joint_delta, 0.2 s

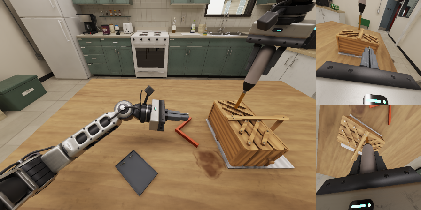R joints 128 47 -107 84 -73 103 -101, 480 -301 355, 9 -9 -99, 71 71 0, 35. L joints 40 25 -50 102 -73 44 -56, 417 -87 203, 0 -99 -11, -100 0 0, 2. Torso joints 363. Base. Camera 126 1 488, 78 2 -62, 2 -100 0

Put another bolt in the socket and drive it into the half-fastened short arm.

R510460525523532513568490 L500500500500500500500499 B500500500
